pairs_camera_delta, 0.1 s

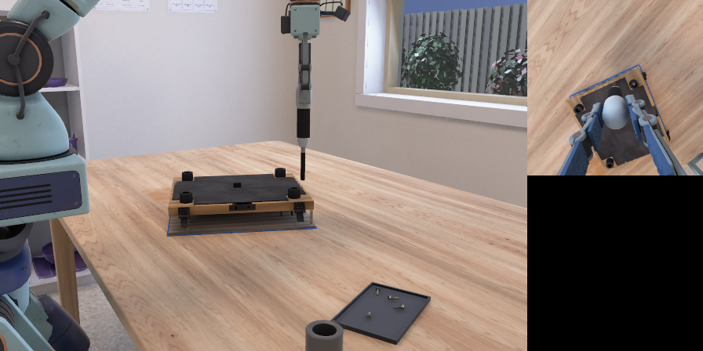R 90 -182 1142, 1 97 23, -4 23 -97, 36. Base. Camera 375, -1 -97 -24

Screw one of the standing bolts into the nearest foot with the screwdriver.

position x=-4 y=+4 z=+0 rotation rx=-0.1 ry=+0.0 rz=+0.1 grip=-10 | base forward=+0 left=+0 turn_left=+0.0
